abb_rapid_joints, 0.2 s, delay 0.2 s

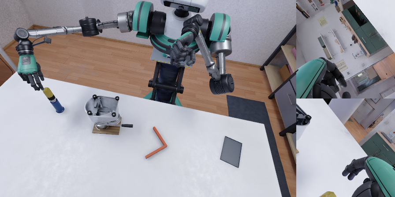R joints 58 73 -23 53 103 -80 -59, 515 -601 243, 14 7 -99, 85 50 16, 62, tips 15 8 124, 24 86 126, 7 85 125, -10 40 66, -21 39 59. L joints 70 13 -44 139 2 -112 -40, 447 60 458, 85 49 -19, -50 87 3, 2, tips 17 -35 107, 18 -59 108, 7 -44 74, -10 -40 66, -21 -39 60. Torso joints 234. Base. Camera 925 -1 851, -60 -9 -80, -22 97 5
T_ROB_R: MoveAbsJ [57.7,72.6,-23.0,52.9,102.8,-79.8,-58.9], vmax, fine, tool0;
T_ROB_R: g_MoveTo 62.4;
T_ROB_R: Set_thumb [14.9,8.1,124.5];
T_ROB_R: Set_index [23.6,85.7,125.6];
T_ROB_R: Set_middle [6.8,85.4,125.0];
T_ROB_R: Set_ring [-9.6,40.3,65.7];
T_ROB_R: Set_little [-20.9,38.7,59.2];
T_ROB_L: MoveAbsJ [70.2,13.5,-43.9,138.9,2.2,-111.8,-39.6], vmax, fine, tool0;
T_ROB_L: g_MoveTo 1.8;
T_ROB_L: Set_thumb [17.4,-34.7,106.7];
T_ROB_L: Set_index [18.1,-59.5,108.1];
T_ROB_L: Set_middle [6.6,-43.6,74.2];
T_ROB_L: Set_ring [-9.9,-40.0,66.2];
T_ROB_L: Set_little [-21.2,-38.7,59.8];
Set_torso [234.2];
Set_base [0.0,0.0,0.0];

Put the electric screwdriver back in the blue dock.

Stop;
